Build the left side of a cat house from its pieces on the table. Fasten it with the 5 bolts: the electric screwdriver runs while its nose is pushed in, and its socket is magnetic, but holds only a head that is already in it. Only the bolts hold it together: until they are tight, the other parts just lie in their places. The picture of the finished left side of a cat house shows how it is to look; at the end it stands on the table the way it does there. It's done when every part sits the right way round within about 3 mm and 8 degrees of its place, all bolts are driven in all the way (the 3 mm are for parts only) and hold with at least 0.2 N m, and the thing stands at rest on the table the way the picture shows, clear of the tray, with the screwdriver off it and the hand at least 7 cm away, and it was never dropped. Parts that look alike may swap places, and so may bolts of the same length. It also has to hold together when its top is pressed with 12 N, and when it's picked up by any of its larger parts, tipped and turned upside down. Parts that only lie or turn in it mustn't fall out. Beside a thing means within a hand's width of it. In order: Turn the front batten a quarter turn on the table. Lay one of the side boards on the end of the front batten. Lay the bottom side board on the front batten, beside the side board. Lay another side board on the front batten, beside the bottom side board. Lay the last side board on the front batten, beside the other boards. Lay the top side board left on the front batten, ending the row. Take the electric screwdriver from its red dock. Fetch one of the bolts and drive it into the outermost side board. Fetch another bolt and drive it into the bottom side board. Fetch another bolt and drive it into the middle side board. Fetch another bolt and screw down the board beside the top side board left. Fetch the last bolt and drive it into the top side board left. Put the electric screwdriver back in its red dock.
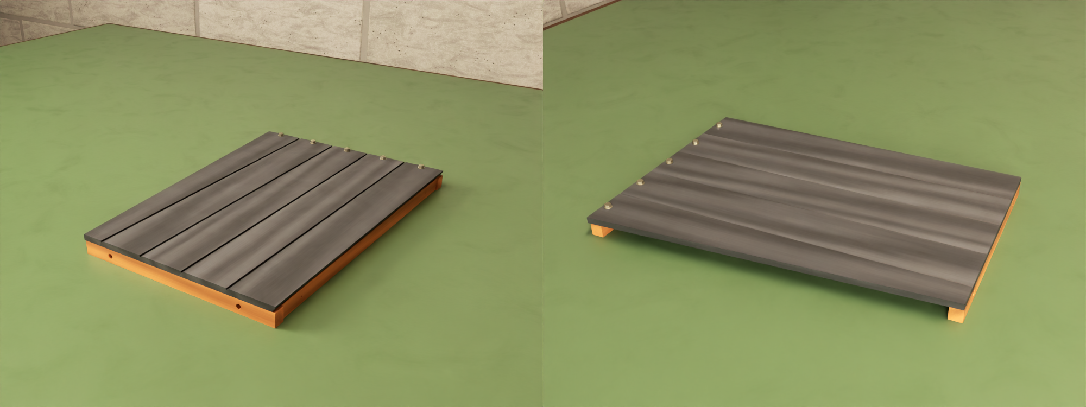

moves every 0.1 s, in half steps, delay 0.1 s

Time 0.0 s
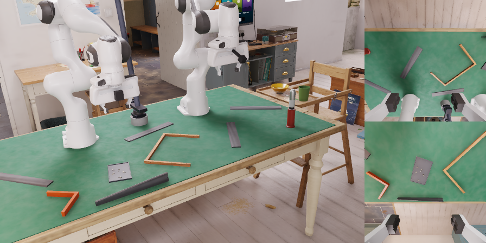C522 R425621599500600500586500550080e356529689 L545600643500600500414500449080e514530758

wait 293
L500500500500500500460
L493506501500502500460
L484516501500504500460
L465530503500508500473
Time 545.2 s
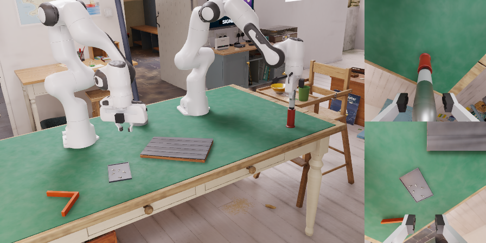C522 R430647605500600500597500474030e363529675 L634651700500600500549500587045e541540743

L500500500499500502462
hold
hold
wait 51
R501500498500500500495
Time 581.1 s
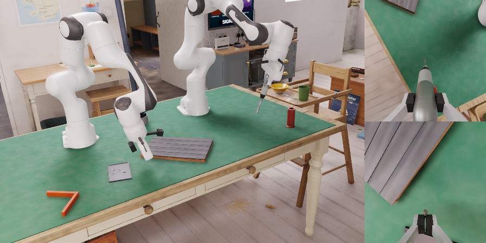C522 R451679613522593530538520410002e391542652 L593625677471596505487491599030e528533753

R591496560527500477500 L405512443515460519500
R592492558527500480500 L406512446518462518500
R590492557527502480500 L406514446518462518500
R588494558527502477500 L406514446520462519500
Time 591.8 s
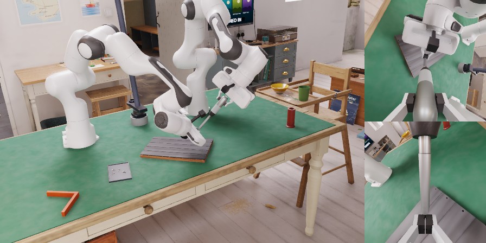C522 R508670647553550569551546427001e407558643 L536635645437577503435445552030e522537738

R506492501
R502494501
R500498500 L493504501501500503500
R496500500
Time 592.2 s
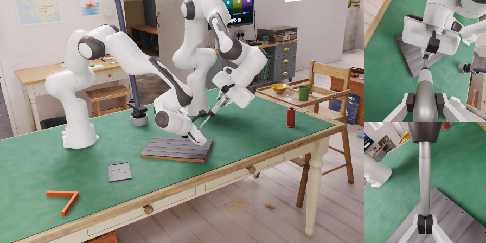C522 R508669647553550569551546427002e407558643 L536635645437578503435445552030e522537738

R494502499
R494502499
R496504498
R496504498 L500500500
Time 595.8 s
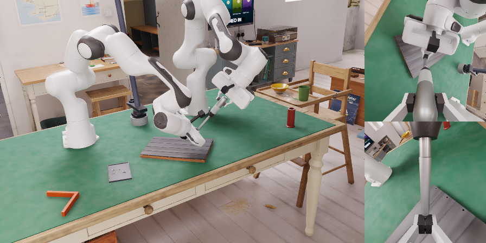C522 R507670647553550569551546427001e407558643 L536636645436577503435445552030e522537738

R500500500
hold
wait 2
R495498497 L504494500
R486498491 L510486498
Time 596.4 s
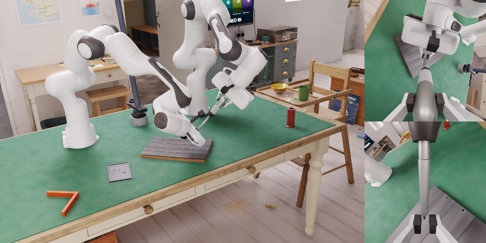C522 R507670647553550569551546427012e407558643 L535636645436577503435444552030e522537737

R474500485495506502500 L508484493499502497500
R460506485488512503500 L494488484498506490500
R443514490476522504500 L474498467495510478500
R423524489464532505500 L457502451492514465500
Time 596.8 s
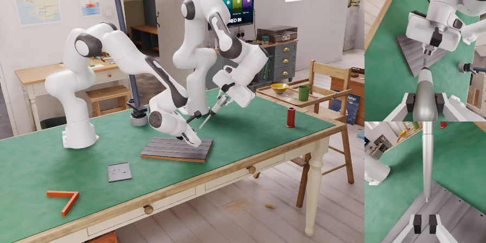C522 R502670645555553564548543423012e404555644 L536634644439579504435447554030e522537737

R412528489459536507500 L445504438491518458500
R409534485460536510500 L437504432490520453500
R419534488464532509500 L435506428489522450500
R435534491472526507500 L432504425489522450500
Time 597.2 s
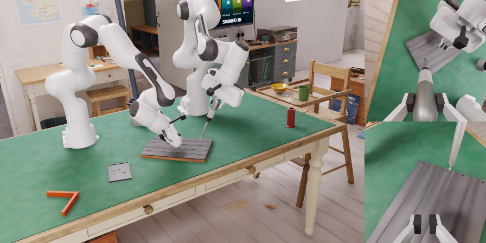C522 R485676642565569532525521405012e398546652 L526635632465593505429470564030e516538735

R458534495482516505500 L440508431490518455500
R481536498491508505500 L454516449491514467500
R497532501 L472522466494510480500
R499524502 L488524483
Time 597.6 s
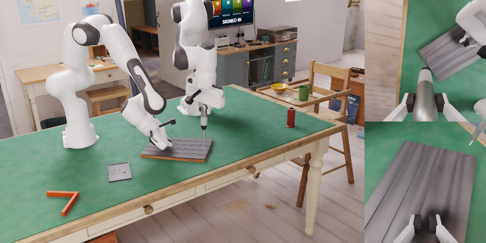C522 R475683640566574512511506401012e400547654 L514637618496600502433496574030e509541729

R501514503 L496520494499502497500
R502506501
R501502498
R499502497
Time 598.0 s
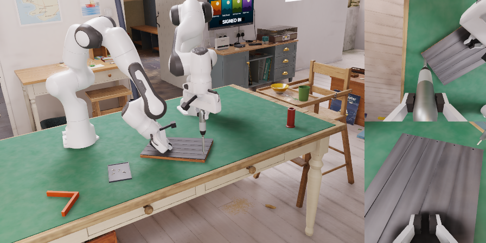C522 R475686641566575512511507401012e402549652 L513641616500600500435500576030e508543726

hold
R500502500
hold
hold
R500502500
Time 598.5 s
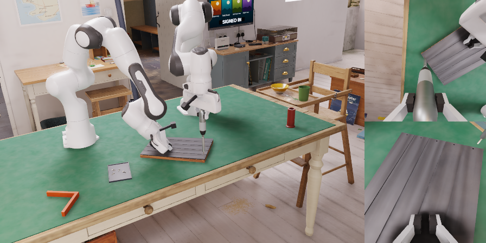C522 R475687641566575512511507401012e402549652 L513641616500600500435500576030e508543726

hold
hold
R500504500
hold
R500506500
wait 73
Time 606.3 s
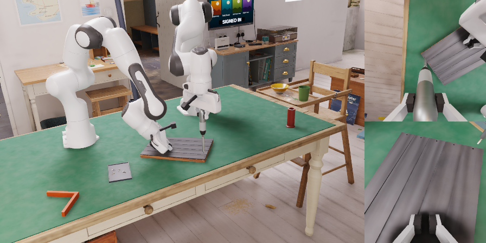C522 R475687641566574512511506401012e403549652 L513641616500600500435500576030e508543726

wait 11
L501500498
L503504499
L504510500
L504512500
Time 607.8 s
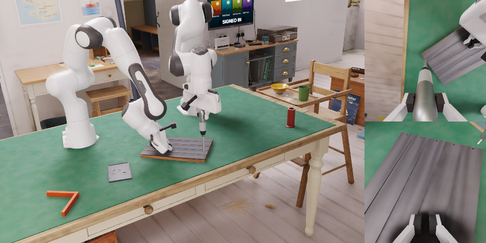C522 R475687641566574512511506401012e403549652 L513641616500600500435500576030e508543726

L503512499
L502508501
L500506500
L500504500
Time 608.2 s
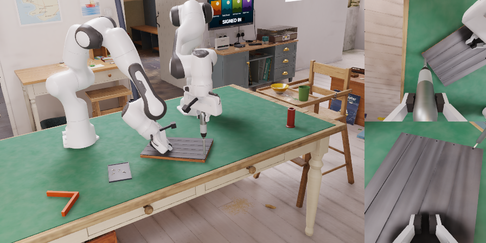C522 R475687641566574512511506401012e403549652 L513644616500600500435500576030e508544725

L500504500
L503504499
hold
hold
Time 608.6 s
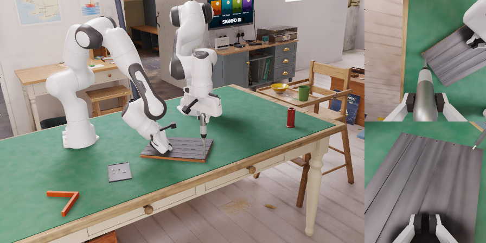C522 R475687641566574512511506401012e403549652 L513645616500600500435500576030e508544724

L500498500
L500500500499500497500
hold
hold
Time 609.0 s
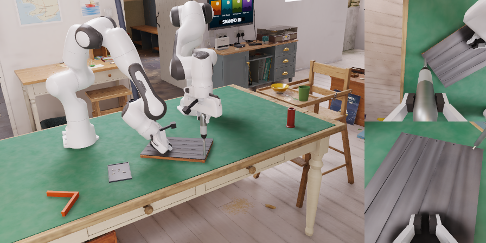C522 R475687641566574512511506401012e403549652 L513645616500600500435500576030e508544724

hold
hold
hold
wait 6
L502502501
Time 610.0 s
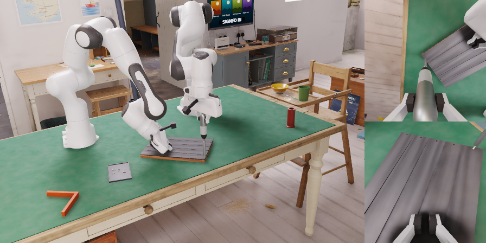C522 R475687641566574512511506401012e403549652 L513645616501600500435500576030e508544724

L502506501e492502498
L500508500
L500508500
L500508500
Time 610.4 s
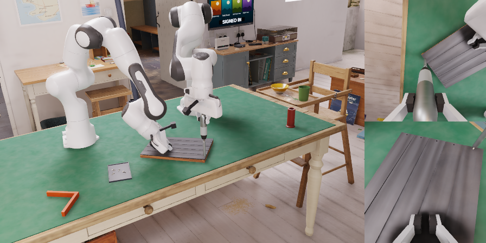C522 R475687641566574512511506401012e403549652 L513646616500600500435500576030e507545724

L500510500
L500510500
hold
hold
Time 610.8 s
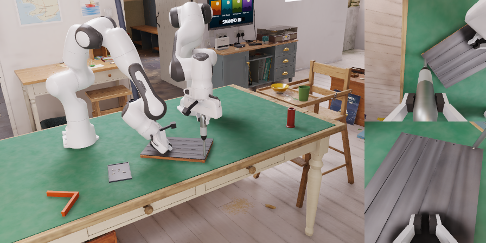C522 R475687641566574512511506401012e403549652 L513647616500600500435500576030e507545723

hold
hold
L502510501
hold
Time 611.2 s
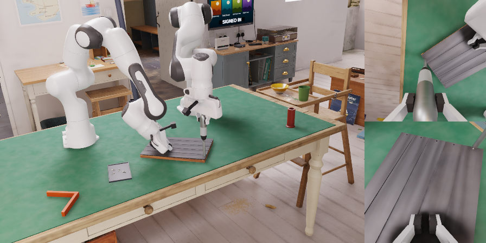C522 R475687641566574512511506401012e403549652 L513647616500600501435500576030e507545723

hold
hold
hold
hold
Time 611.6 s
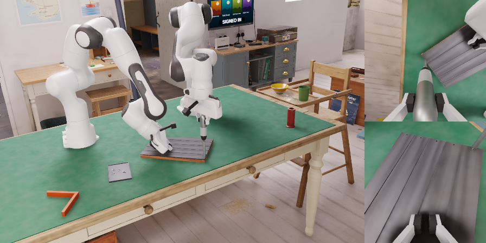C522 R475687640566574512511506401012e403549652 L513647616500600501435500576030e507545723

L502510501
hold
L502510501
hold
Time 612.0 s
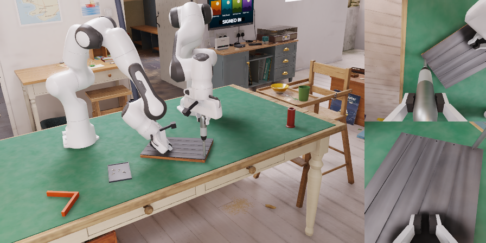C522 R475687640566574512511506401012e403549652 L513647616500600501435500576030e507545723

hold
L502510501
hold
hold
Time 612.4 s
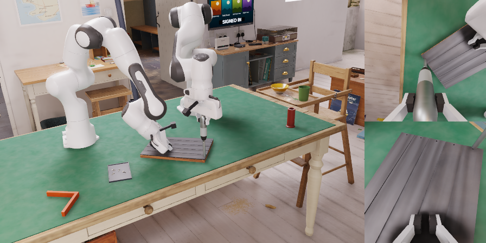C522 R475687640566574512511506401012e403549652 L513647616500600501435500576030e507545723

L503510499
hold
hold
hold
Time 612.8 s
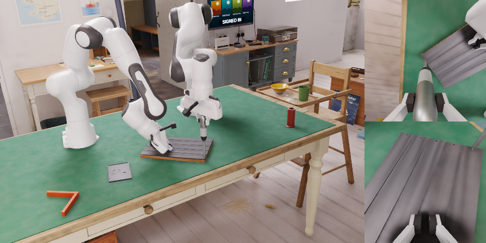C522 R475687640566574512511506401012e403549652 L513647616500600501435499576030e507545723

L502510501
hold
hold
hold
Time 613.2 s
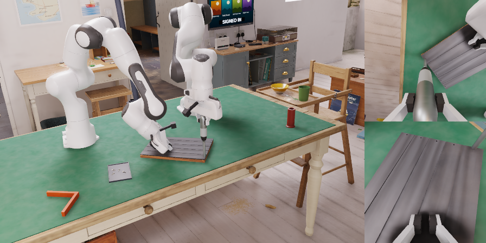C522 R475687640566574512511506401012e403549652 L513648616500600501435499576030e507545723

hold
L500510500
hold
hold
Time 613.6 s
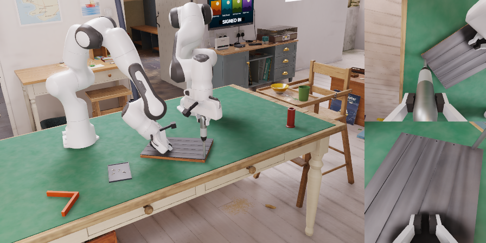C522 R475687640566574512511506401012e403549652 L513648616500600501435499576030e507545723

hold
hold
hold
hold
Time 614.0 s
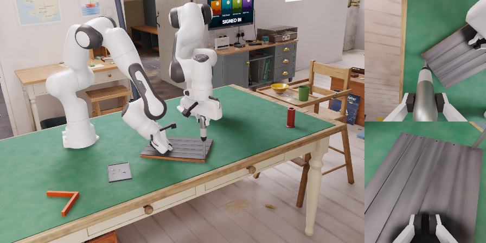C522 R475687640566574512511506401012e403549652 L513648616500600501435500576030e507546723

hold
hold
hold
hold
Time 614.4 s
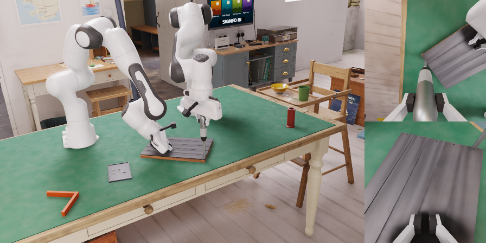C522 R475687640566574512511506401012e403549652 L513648616500600501435500576030e507546723

hold
hold
hold
hold
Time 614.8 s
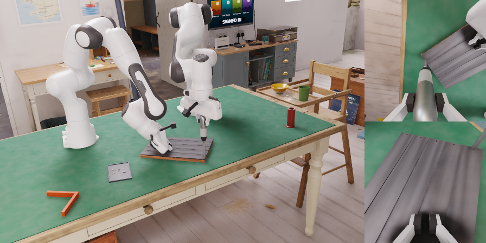C522 R475687640566574512511506401012e403549652 L513648616500600501435500576030e507546723

hold
hold
hold
hold
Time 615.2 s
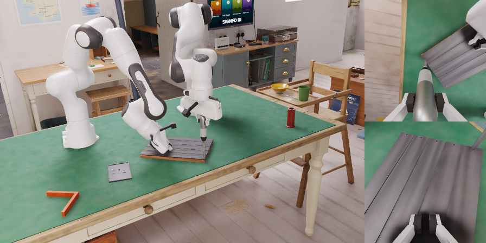C522 R475687640566574512511506401012e403549652 L513648616500600501435500576030e507546723

hold
hold
hold
hold
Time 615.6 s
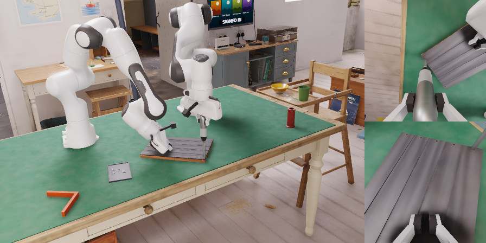C522 R475687640566574512511506401012e403549652 L513648616500600501435500576030e507546723

hold
hold
hold
hold
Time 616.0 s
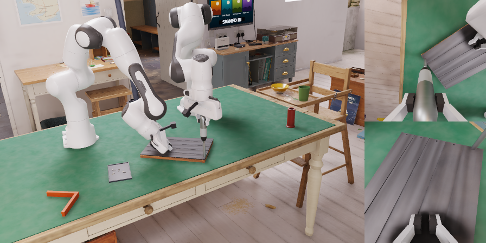C522 R475687640566574512511506401012e403549652 L513648616500600501435500576030e507546723

hold
hold
hold
hold
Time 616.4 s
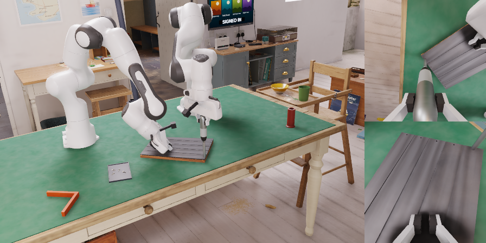C522 R475687640566574512511506401012e403549652 L513648616500600501435500576030e507546723

hold
hold
hold
hold
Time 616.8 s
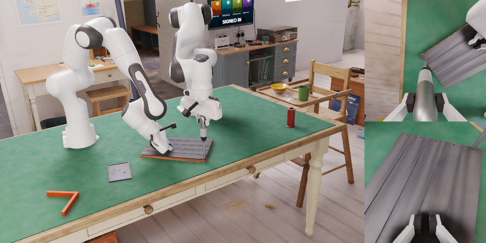C522 R475687640566574512511506401012e403549652 L513648616500600501435500576030e507546723

hold
hold
hold
hold
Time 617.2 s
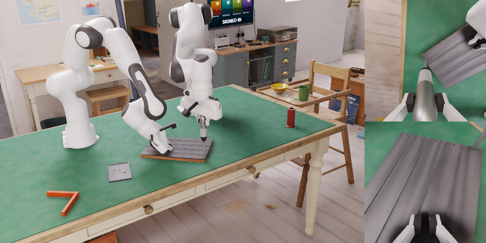C522 R475687640566574512511506401012e403549652 L513648616500600501435500576030e507546723

hold
hold
hold
hold
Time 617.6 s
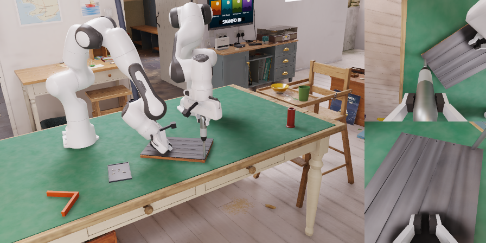C522 R475687640566574512511506401012e403549652 L513648616500600501435500576030e507546723

hold
hold
hold
hold
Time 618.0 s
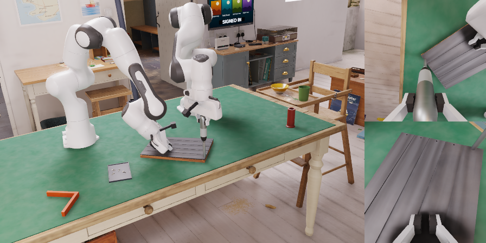C522 R475687640566574512511506401012e403549652 L513648616500600501435500576030e507546723

hold
hold
hold
hold
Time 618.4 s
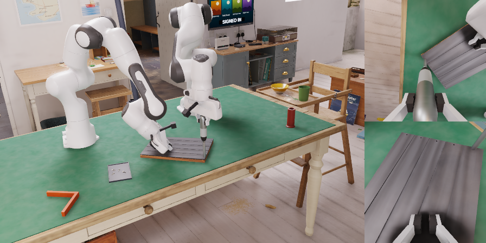C522 R475687640566574512511506401012e403549652 L513648616500600501435500576030e507546723

hold
hold
hold
hold
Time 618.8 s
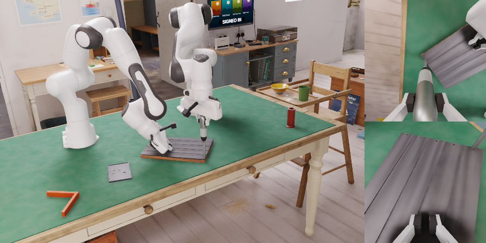C522 R475687640566574512511506401012e403549652 L513648616500600501435500576030e507546723

hold
hold
hold
L502504501
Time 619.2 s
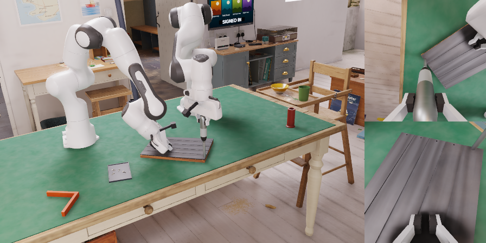C522 R475687640566574512511506401012e403549652 L513648616500600501435500576030e507546723

L502498501
L502492501
L502488501
L503478499
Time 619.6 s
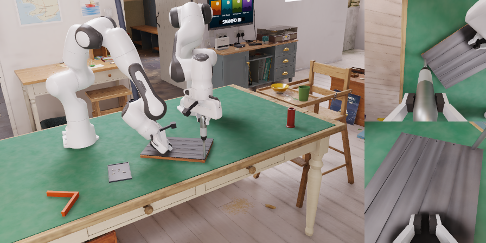C522 R475687640566574512511506401012e403549652 L513647616500600500435500576030e507545723

L503468499
L500462500
L500450500
R498500499 L500450500
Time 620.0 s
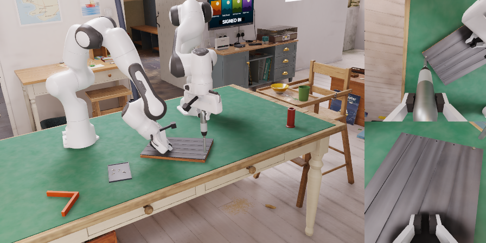C522 R475687640566574512511506401012e403549652 L514641616501600500435501576030e507543725

R498490499 L500460500
R495478496496492500500 L500478500
R494468490487482500500
R485472484478468500500
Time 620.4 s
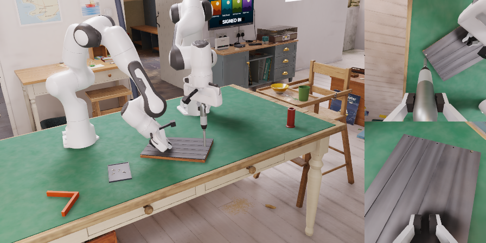C522 R474684640565575513515504401012e401548653 L514634616501600500435501576030e508542728

R477484482468456502500
R471494477462448501500
R472496475459444502500
R469496472459444502500
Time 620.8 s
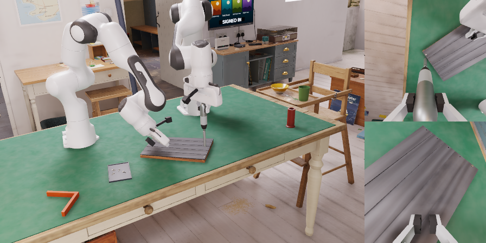C522 R469681635560579515547481414012e397544655 L514634616501600500435501576030e508542728

R471494473459444502500
R469496472459446502500
R470498474459446502500
R469496472461446503500
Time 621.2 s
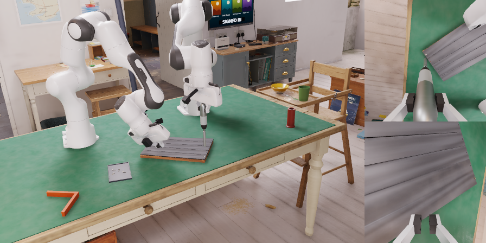C522 R463680630552584514577461449012e395543656 L514634616501600500435501576030e508542728

R465494472462444504500
R457496470464442505500
R450496469465442508500
R446498469468442511500
